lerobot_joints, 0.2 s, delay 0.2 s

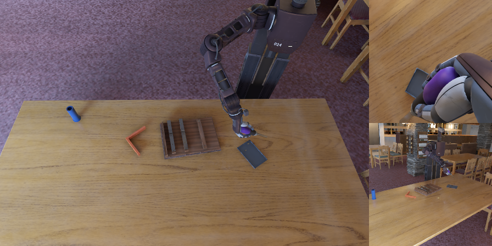R joints 88 44 -114 84 111 -33 84, 559 -101 218, -13 86 -50, 63 -32 -71, 21, tips 13 22 104, 20 54 104, 5 58 104, -8 36 47, -18 35 43. Torso joints 754. Base. Camera 1162 -314 1180, -52 -9 -85, -21 98 2
{"j1.pos": 87.6, "j2.pos": 43.5, "j3.pos": -113.9, "j4.pos": 84.0, "j5.pos": 111.1, "j6.pos": -33.4, "j7.pos": 84.4, "grip.pos": 26, "thumb_x.pos": 12.8, "thumb_y.pos": 22.1, "thumb_z.pos": 104.4, "index_x.pos": 19.6, "index_y.pos": 54.1, "index_z.pos": 104.0, "middle_x.pos": 5.2, "middle_y.pos": 57.9, "middle_z.pos": 104.2, "ring_x.pos": -8.1, "ring_y.pos": 36.0, "ring_z.pos": 47.2, "little_x.pos": -18.1, "little_y.pos": 34.8, "little_z.pos": 43.1, "t1.pos": 754.5, "forward.pos": 0.0, "left.pos": 0.0, "turn_left.pos": 0.0}

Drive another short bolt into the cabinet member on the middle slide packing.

{"j1.pos": 89.1, "j2.pos": 52.3, "j3.pos": -113.2, "j4.pos": 83.7, "j5.pos": 108.1, "j6.pos": -32.7, "j7.pos": 65.7, "grip.pos": 8, "thumb_x.pos": 14.2, "thumb_y.pos": 35.0, "thumb_z.pos": 100.3, "index_x.pos": 19.1, "index_y.pos": 50.1, "index_z.pos": 102.9, "middle_x.pos": 5.4, "middle_y.pos": 47.9, "middle_z.pos": 100.4, "ring_x.pos": -8.2, "ring_y.pos": 35.3, "ring_z.pos": 46.9, "little_x.pos": -17.9, "little_y.pos": 34.8, "little_z.pos": 43.1, "t1.pos": 751.7, "forward.pos": 0.0, "left.pos": -0.1, "turn_left.pos": 0.0}
